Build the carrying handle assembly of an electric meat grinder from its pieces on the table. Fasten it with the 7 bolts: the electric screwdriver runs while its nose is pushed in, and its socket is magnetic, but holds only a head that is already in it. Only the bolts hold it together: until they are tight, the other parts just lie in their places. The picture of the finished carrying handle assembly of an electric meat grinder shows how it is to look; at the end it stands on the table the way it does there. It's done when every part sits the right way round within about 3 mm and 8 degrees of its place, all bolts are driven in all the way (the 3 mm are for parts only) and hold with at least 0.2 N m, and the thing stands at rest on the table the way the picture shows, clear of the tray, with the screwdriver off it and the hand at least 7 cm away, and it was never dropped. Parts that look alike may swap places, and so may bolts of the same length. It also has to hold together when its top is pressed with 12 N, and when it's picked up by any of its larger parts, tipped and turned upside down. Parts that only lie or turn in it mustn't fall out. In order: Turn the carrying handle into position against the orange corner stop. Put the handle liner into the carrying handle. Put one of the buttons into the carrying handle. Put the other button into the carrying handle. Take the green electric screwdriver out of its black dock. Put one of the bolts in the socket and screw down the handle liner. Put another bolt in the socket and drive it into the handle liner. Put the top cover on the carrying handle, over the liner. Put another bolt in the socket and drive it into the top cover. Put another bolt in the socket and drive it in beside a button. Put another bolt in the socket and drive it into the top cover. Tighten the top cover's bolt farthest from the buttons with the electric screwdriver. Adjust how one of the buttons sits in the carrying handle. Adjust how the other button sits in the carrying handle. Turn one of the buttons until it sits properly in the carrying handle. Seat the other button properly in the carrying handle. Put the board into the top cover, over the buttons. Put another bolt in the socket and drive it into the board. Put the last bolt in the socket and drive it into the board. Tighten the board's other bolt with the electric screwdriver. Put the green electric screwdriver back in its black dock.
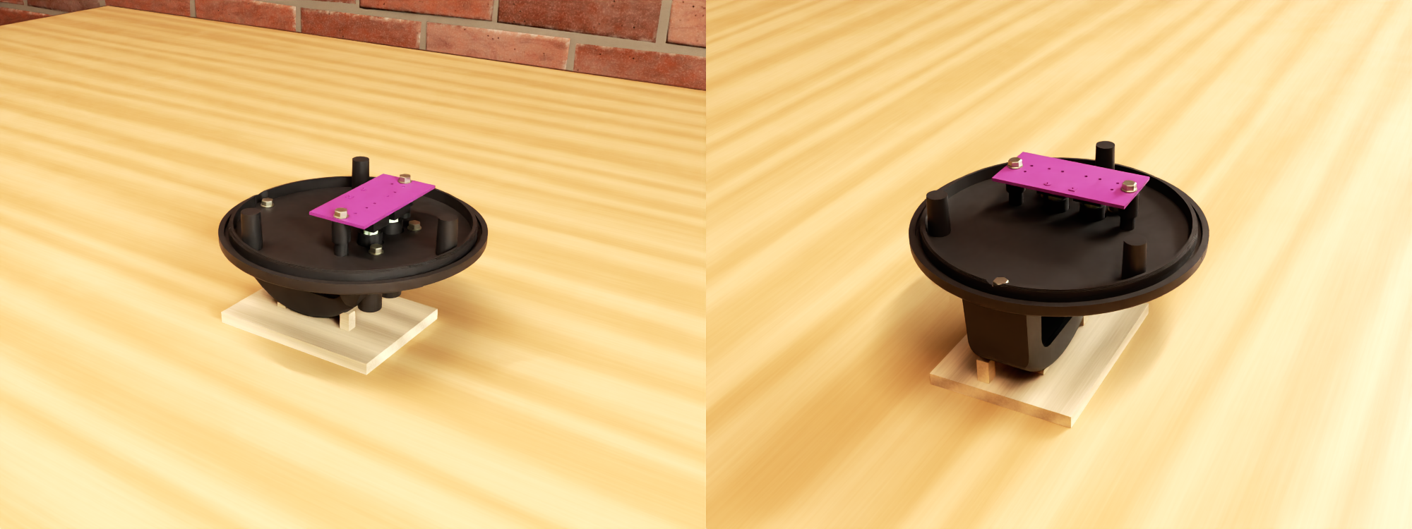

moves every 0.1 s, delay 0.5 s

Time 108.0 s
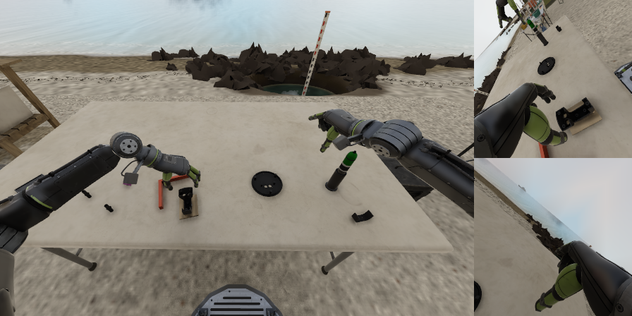C545 R566579367487587548478450584072t515488623i515605624m506545581r489541578l478538580e625566265 L451615339500600500403500477072t515497625i524410626m506410625r490460566l479461559e382574278 E500545

Rr500500499
R501498498500501500500t500511502i500483502
R503497496499503500500
R508498490497508499500t500513501i500485501
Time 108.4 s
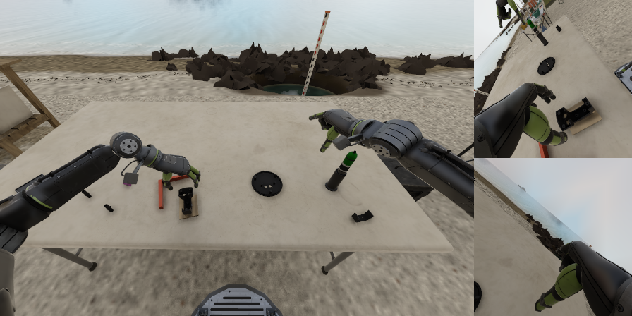C545 R566579367487587548478450584072t515488623i515605624m506544574r490540568l479539561e625566265 L451615339500600500403500477072t515497625i524410626m506410625r490460566l479461559e382574278 E500545

R515502482495515499500t500510500i500490500
R522508475494521500500t500509500i500489500
R526513472492526500500t500509500i500489500
R529516470491528500500t500509500i500489500
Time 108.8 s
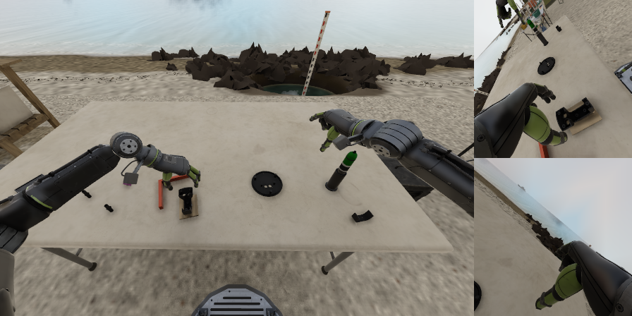C545 R567578366488587548480451585057t515496625i515592626m506544574r490540567l479539560e625566264 L451615339500600500403500477072t515497625i524410626m506410625r490460566l479461559e382574278 E500545

R529516469491528501500t500509500i500487500
R530516469491529502500t500508500i500491500
R530516470491529503500t500509499i500493499
R530516470491528504500t500511499
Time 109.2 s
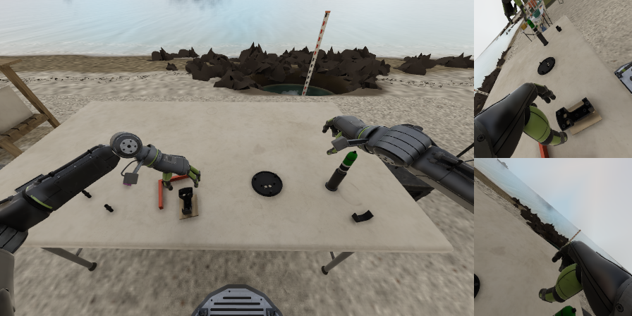C545 R576582356501591541506459591038t515508625i515578626m506543574r490540567l479539560e627564260 L451615339500600500403500477072t515497625i524410626m506410625r490460566l479461559e382574278 E500545

R530516470491528505500t500508500
R530517469492529506500t500505499i501491498m500500499r500500499l500500499
R532516469493529506500t501514496i503481495m500500497r500500497l500500497
R533516469493529507500t502524492i504474490
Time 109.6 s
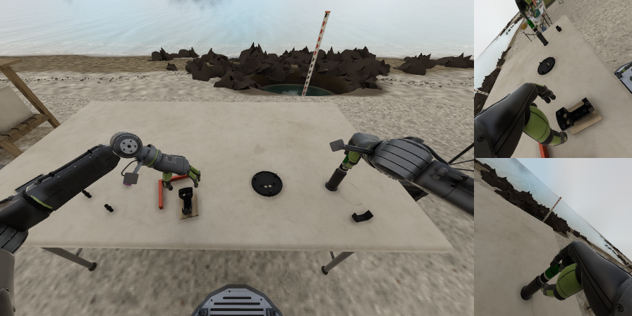C545 R589589343513596527545471585022t515518625i515567626m506543574r490540567l479539560e628563257 L451615339500600500403500477072t515497625i524410626m506410625r490460566l479461559e382574278 E500545

R533517469494529508500t502519494i503484493m500500497r500500497l501500497
R530519470496526507500t499492503i497516505m500500503r500500502l500500502
R527522473497523506500i495517505r500500502l500500502
R520526479497518505500
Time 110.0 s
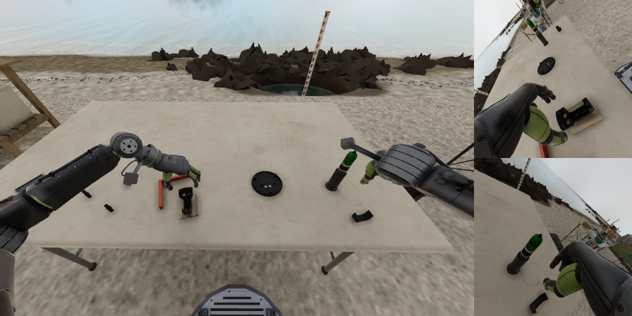C545 R602597330512599511578484561006t516529623i517557623m506543573r490540566l479539559e629561253 L451615339500600500403500477072t515497625i524410626m506410625r490460566l479461559e382574278 E500545

R511531487498510503500r500500501l500500501
R504530494499504502500i499501500
R500523497
R499513499
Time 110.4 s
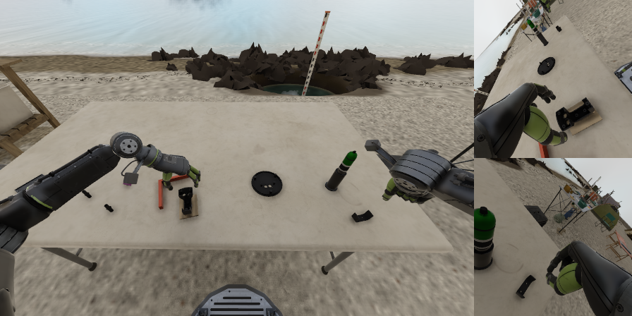C545 R615605317503600502596497527003t515533623i517559624m506543573r490540565l479539559e631554245 L451615339500600500403500477072t515497625i524410626m506410625r490460566l479461559e381574278 E500545

R499505499
hold
hold
hold
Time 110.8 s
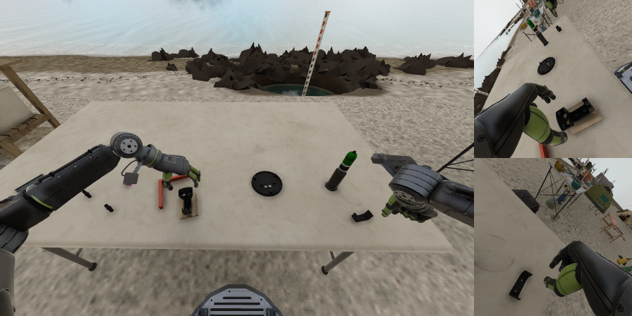C545 R618618314499600499598501518010t515529624i516564625m506543574r490540566l478539559e631555244 L451615340500600500403500477072t515497625i524410626m506410625r490460566l479461559e381574278 E500545

hold
hold
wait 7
R499500501
R497504506
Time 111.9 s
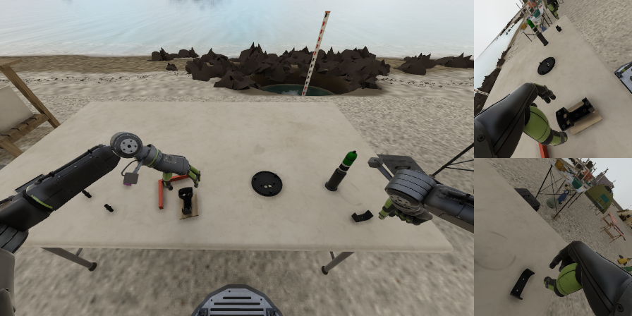C545 R618619314500600500598500518010t515529624i516564625m506543574r490540566l478539559e631556245 L451615340500600500403500477072t515497625i524410626m506410625r490460566l479461559e381574278 E500545

R495510511
R494516515501499499500e494521514
R494518516
R496516511
R498513504
R499508500
R500504500
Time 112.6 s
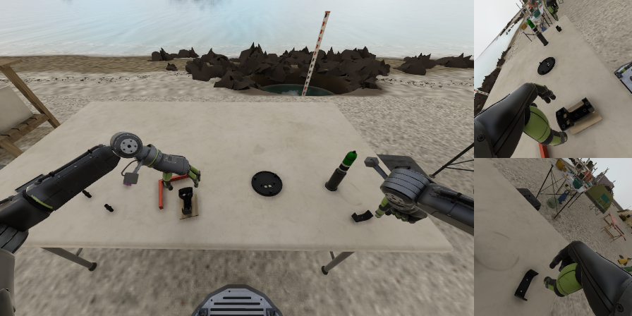C545 R617623317500600499598500518010t515529624i516564625m506543574r490540566l478539559e630562249 L451615340500600500403500477072t515497625i524410626m506410625r490460566l479461559e381574278 E500545

hold
hold
R499499499
hold
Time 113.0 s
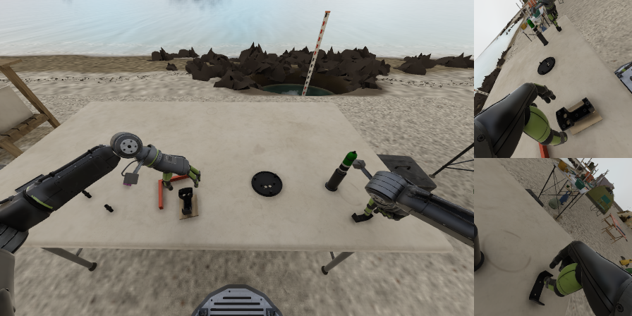C545 R616630321500600500598500519010t515529624i516564625m506543574r490540566l478539559e628568251 L451615339500600500403500477072t515497625i524410626m506410625r490460566l479461559e381574278 E500545

hold
hold
hold
Rt500505500i500496500
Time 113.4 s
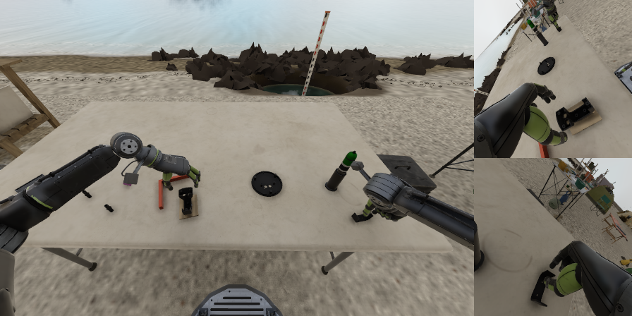C545 R616631321500600500598500519010t515529624i516564625m506543574r490540566l478539559e628568251 L451615340500600500403500477072t515497625i524410626m506410625r490460566l479461559e381574278 E500545

hold
Ri500496500
Rt500504500i500496500
Ri500496500
Rt500503500i501496500
Rt500504500i501496500
Ri501496500
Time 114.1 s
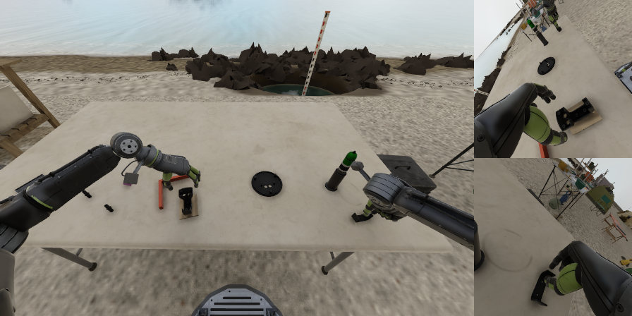C545 R616631321500600500598499519004t515533624i516560625m506543574r490540566l478539559e628568251 L451615340500600500403500477072t515497625i524410626m506410625r490460566l479461559e382574278 E500545

Rt500504500i500496500
Rt500504500i500496500
Rt500502499i500497499
Rt500506498i501493497m500500498r500501498l501500499
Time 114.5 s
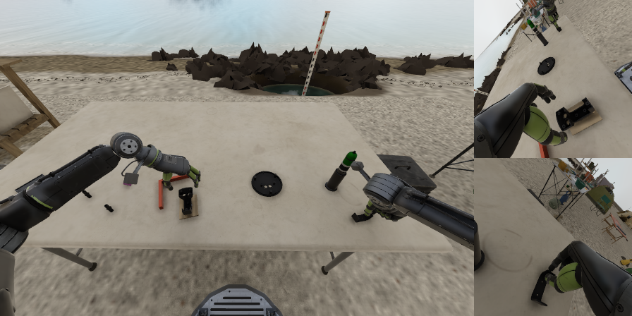C545 R616631321500600500598499519000t515536624i516556625m506543574r490540566l478539559e628568251 L451615340500600500403500477072t515497625i524410626m506410625r490460566l479461559e381574278 E500545

Rt501510496i502489495m500500497r500500497l501500497
Rt501511496m500500497
Rt501511496i502490496m500500497r500500497l501500497
Rm500500497r500500497
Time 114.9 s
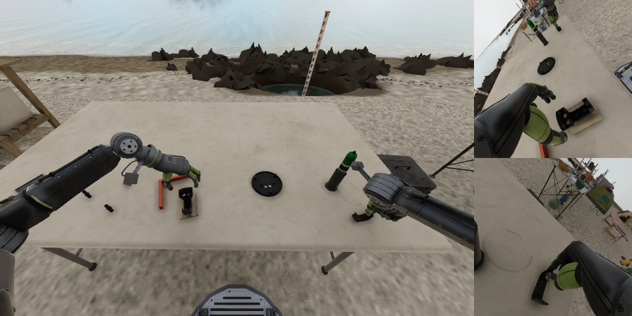C545 R616631321500600500598499519000t515539625i516554626m506543574r490540566l478539559e628568251 L451615340500600500403500477072t515497625i524410626m506410625r490460566l479461559e382574278 E500545

Rm500500497r500500497l501501498
R500497499m500500497r500500497l500500498
R500494499m500500497l500500498
R500489500m500500497r500501497l500500498
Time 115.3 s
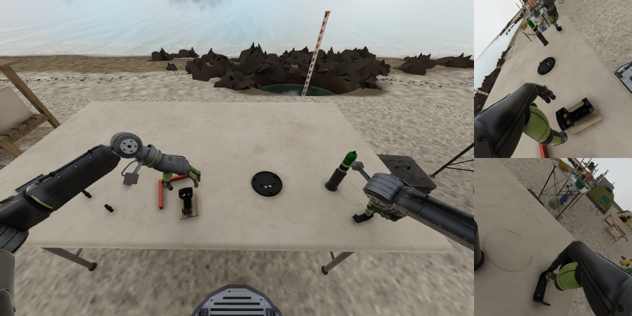C545 R616631321500600500598500519000t515540624i517552625m506544571r490540563l479539557e628568251 L451615340500600500403500477072t515497625i524410626m506410625r490460566l479461559e382574278 E500545

R499484500m500500497l500501498
R499483500m500500497r500501498
R500485499m500501498r500501498l500501499
R500491499l500501499
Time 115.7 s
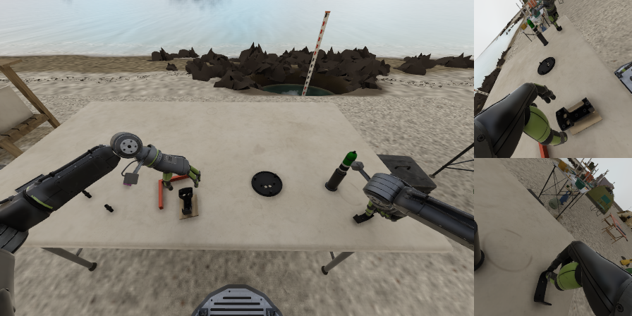C545 R616630321500600500598499519000t515540624i517552625m506544567r490540560l479540554e628568251 L451615339500600500403500477072t515497625i524410626m506410625r490460566l479461559e381574278 E500545

Rm500501499r499501499
Rr499502499
Rl500501500
R499498499
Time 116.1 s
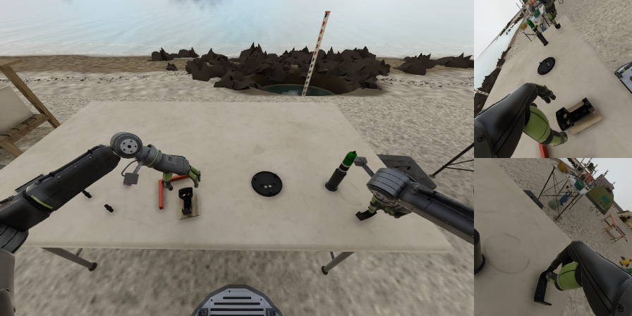C545 R616624322500600500598499519000t515540624i517552625m506544564r490541557l479540552e629565251 L451615339500600500403500477072t515497625i524410626m506410625r490460566l479461559e381574278 E500545

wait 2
R500499499
hold
Rt502510496
hold
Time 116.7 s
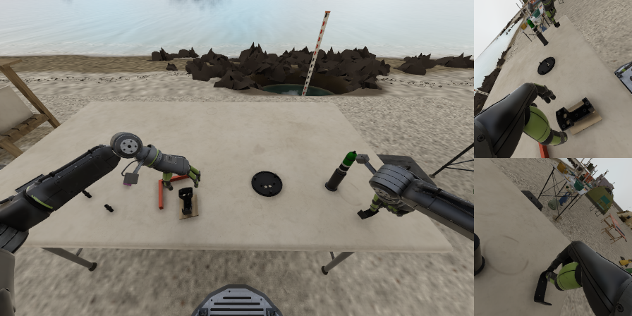C545 R616623322500600500598500519000t515540624i517552625m506545563r490543556l478542551e629565251 L451615339500600500403500477072t515497625i524410626m506410625r490460566l479461559e381574278 E500545

hold
hold
hold
hold
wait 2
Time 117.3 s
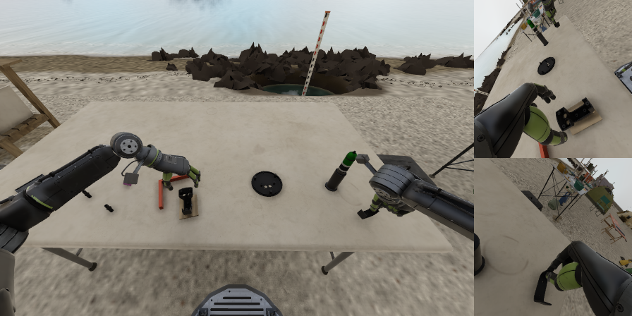C545 R616623322500600500598500519000t515540624i517552625m506545563r490543556l478542551e629565251 L451615339500600500403500477072t515497625i524410626m506410625r490460566l479461559e382574278 E500545

hold
hold
hold
hold
hold
hold
hold
hold
Rt502510497
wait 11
B500503500
B499511500
B497523499
R496496499500500500500 B496535498
B495545498
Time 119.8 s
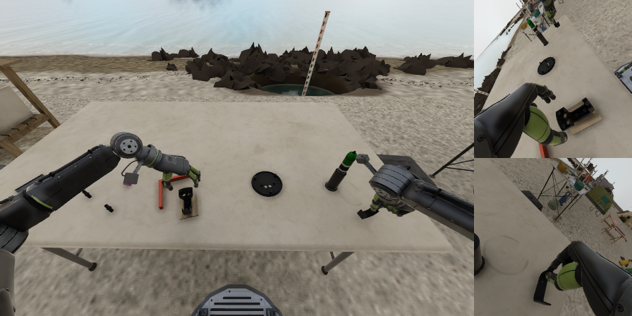C545 R616623322500600500598500519000t516540624i517552625m506545563r490543556l478542551e629565251 L451615340500600500403500477072t515497625i524410626m506410625r490460566l479461559e382574278 E500545

B493554498
B493560498
B493563498
B493563498
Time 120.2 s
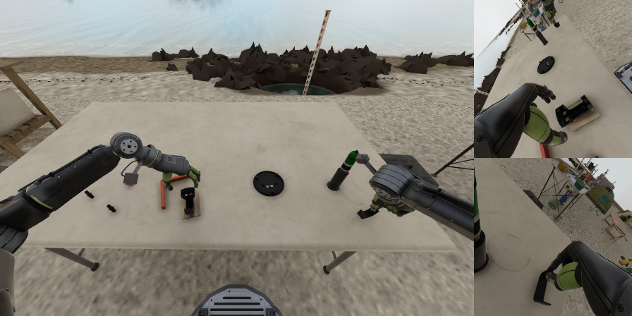C545 R611624321500600500598500518000t516540624i517552625m506545563r490543556l478542551e621565250 L447615339499600500403499477072t515497625i524410626m506410625r490460566l479461559e374574277 E500545

B493561497
B493557497
B494551498
B495543499
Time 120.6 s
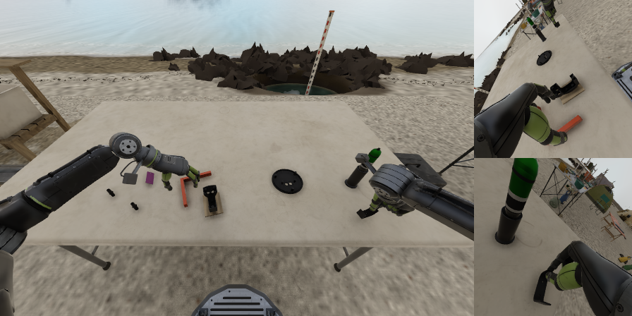C545 R608630313500600500598500518000t516540624i517552625m506545563r490543556l478542551e617572242 L443622332500600500403500477072t515497625i524410626m506410625r490460566l479461559e370581271 E500545

B496532499
B497520499
Rt502511496
hold
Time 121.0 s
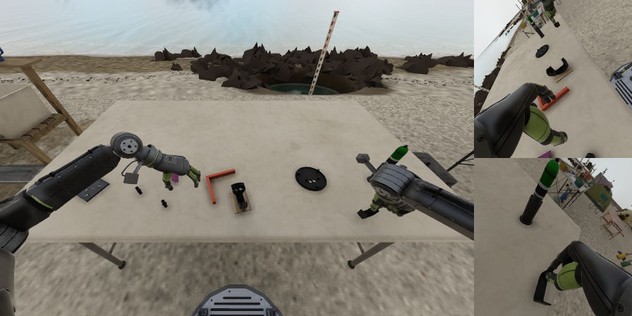C545 R611629319500600500598500519000t516540624i517552625m506545563r490543556l478542551e623571248 L446621336500600500403500476072t515497625i524410626m506410625r490460566l479461559e375580274 E500545

hold
hold
R497498499
hold
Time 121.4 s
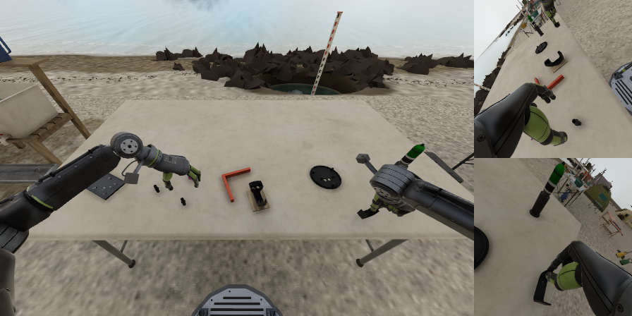C545 R618629319500600500598500519000t516540624i517552625m506545563r490543556l478542551e632571248 L454621337500600500403500477072t515497625i524410626m506410625r490460566l479461559e385581276 E500545

hold
hold
hold
hold
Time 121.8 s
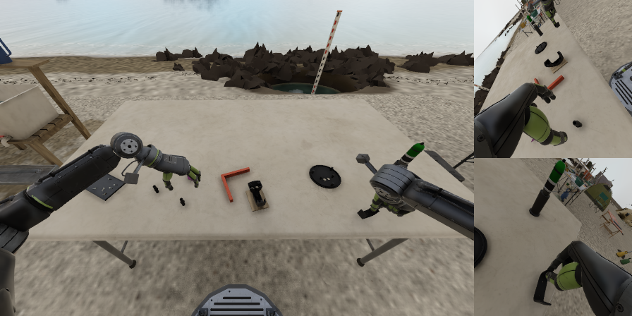C545 R618629320500600500598500519000t516540624i517552625m506545563r490543556l478542551e631571249 L453621337500600500403500477072t515497625i524410626m506410625r490460566l479461559e384581276 E500545

hold
hold
hold
hold
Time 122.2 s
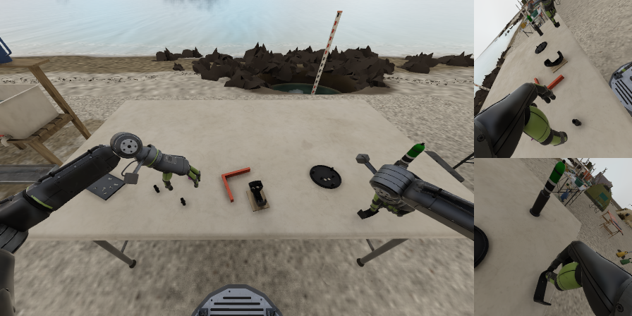C545 R619629319500600500598500519000t516540624i517552625m506545563r490543556l478542551e632571249 L454621337500600500403500477072t515497625i524410626m506410625r490460566l479461559e384581276 E500545

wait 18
R495497500500498500500
R490494502500495499500
R477492506499490499500
R465492509499485499500
R457493512499481498500
R454493513499479498500
R452493514499478498500
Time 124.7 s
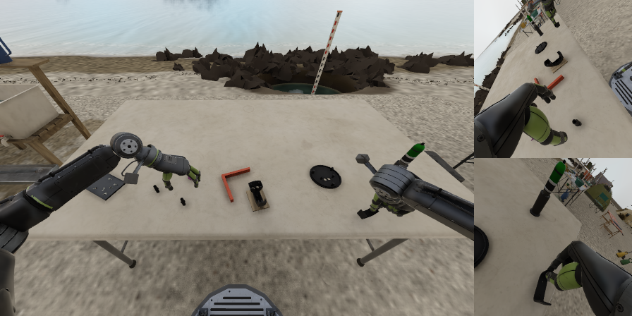C545 R617629320500600500598500521000t516540624i517552625m506545563r490543556l478542551e631572249 L454621337500600500403500477072t515497625i524410626m506410625r490460566l479461559e384581276 E500545

R451493513500478498500
R451495513500478498500
R452495513500478498500e482511526
R452494513500478498500
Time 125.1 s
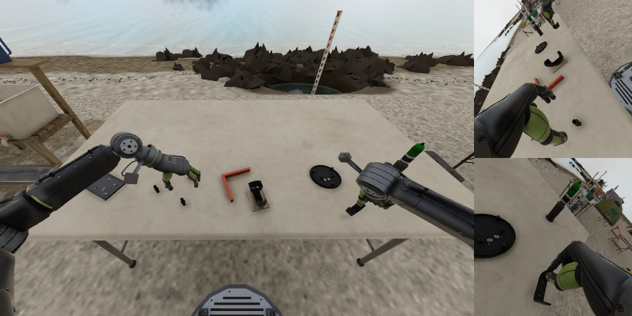C545 R602626324503600499590498543000t516540624i517552625m506545563r490543556l478542551e627579257 L454621337500600500403500477072t515497625i524410626m506410625r490460566l479461559e384581276 E500545

R452493513500478498500
R452494513500478498500
R453494512500479499500
R454494512501479499500e479502524
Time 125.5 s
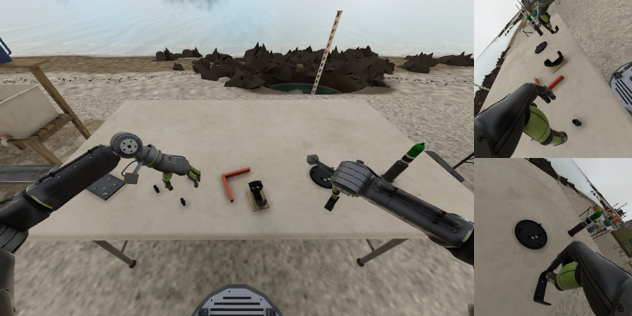C545 R581624331506600499571496570000t516540624i517552625m506545563r490543556l478542551e620586268 L454621337500600500403500477072t515497625i524410626m506410625r490460566l479461559e384580276 E500545

R454494513501478498500
R453494514501478498500
R453493514501478499500
R456495513501480499500
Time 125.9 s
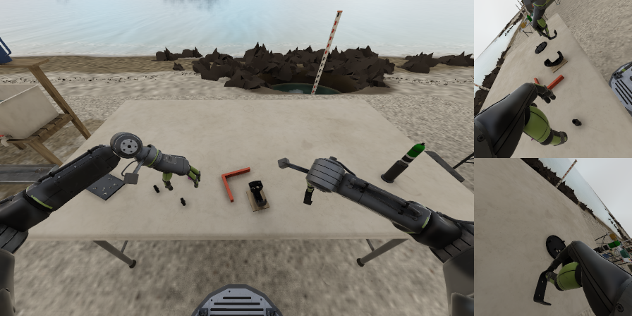C545 R561622337510600501544495590000t516540624i517552625m506545563r490543556l478542551e610590279 L454621337500600500403500477072t515497625i524410626m506410625r490460566l479461559e384580276 E500545

R461497510502482499500e481497515
R472500507502486500500
R484502504501492500500
R493502501500497500500
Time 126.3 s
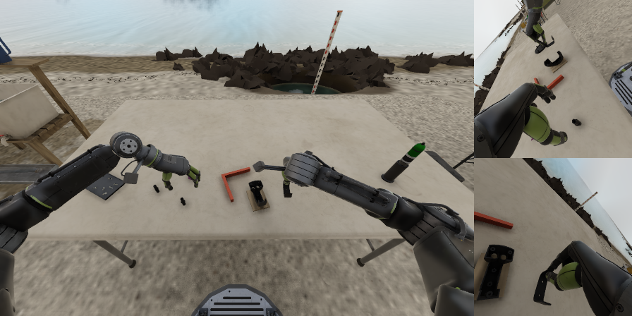C545 R541619343512599505513493599000t516540624i517552625m506545563r490543556l478542551e600590289 L454621337500600500403500477072t515497625i524410626m506410625r490460566l479461559e384580276 E500545

hold
hold
hold
hold
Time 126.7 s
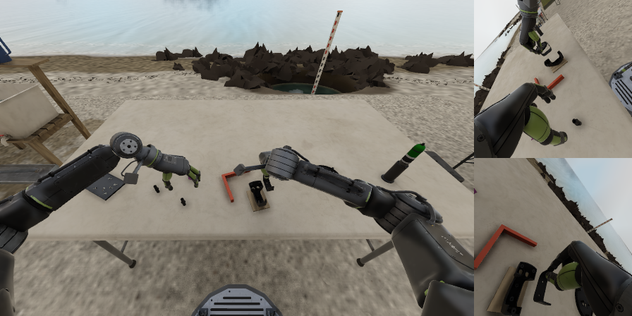C546 R526619348512599510489492599000t516540624i517552625m506545563r490543556l478542551e594589293 L454621337500600500403500477072t515497625i524410626m506410625r490460566l479461559e385580275 E500545

hold
hold
hold
hold
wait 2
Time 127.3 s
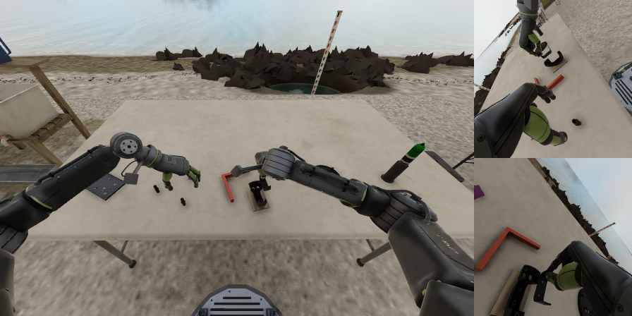C545 R525619348512599510488492599000t516540624i517552625m506545563r490543556l478542551e594590294 L454621337500600500403500477072t515497625i524410626m506410625r490460566l479461559e385580275 E500545

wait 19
R498500497501499499500
R496501494501499497500
R492502490501499495500
R489502488502499494500
R489503488502499494500
R491504490501500495500
R495505493500500497500
R498506496
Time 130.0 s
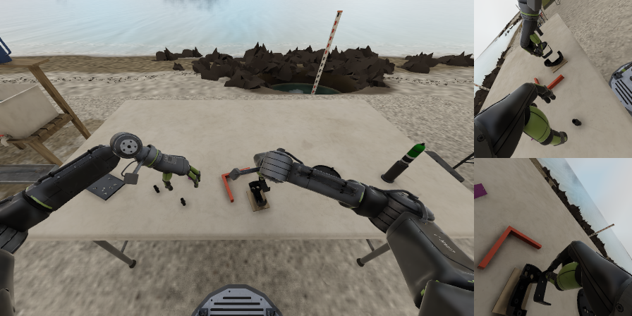C545 R523620346515598511486491599000t516540624i517552625m506545563r490543556l478542551e591590295 L454621337500600500403500477072t515497625i524410626m506410625r490460566l479461559e385580275 E500545

R500505499
R501503499
R501501499
hold
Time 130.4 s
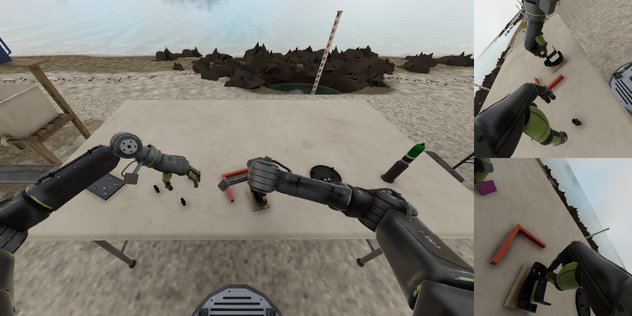C545 R519622342522597513485491598000t516540624i517552625m506545563r490543556l478542551e587592296 L454621337500600500403500477072t515497625i524410626m506410625r490460566l479461559e385580275 E500545

hold
hold
hold
R501499499501500500500
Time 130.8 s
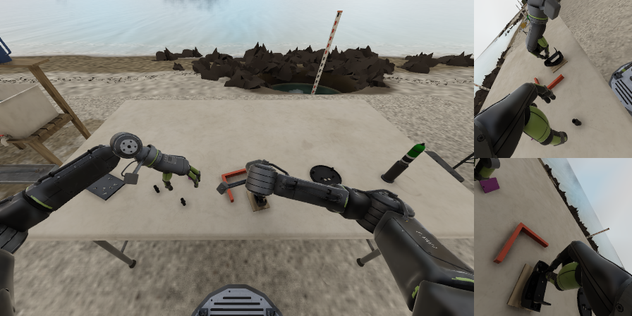C545 R519624342523597512485491598000t516540624i517552625m506545563r490543556l478542551e586592296 L454621337500600500403500477072t515497625i524410626m506410625r490460566l479461559e385580275 E500545

hold
R500500499
R501501499
R501502499
hold
R501501499
R501501499
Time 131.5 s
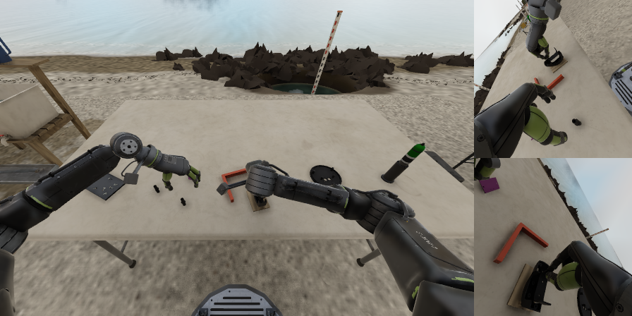C545 R519624342523597513485490598000t516540624i517552625m506545563r490543556l478542551e586593296 L454621337500600500403500477072t515497625i524410626m506410625r490460566l479461559e385580275 E500545

R501501499
R501501499
R501501499
R501501500
